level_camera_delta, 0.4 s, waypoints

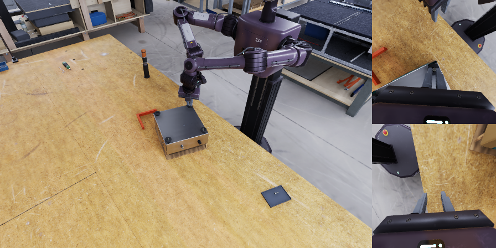R 63 904 1206, 0 100 1, -80 1 -60, 34. L 23 831 1019, 4 96 27, 98 1 -19, 8. Base. Camera 1748, 0 70 71, 100 0 0

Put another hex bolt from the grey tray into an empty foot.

R500500500500500500500 L500503501500500500498 B500500500
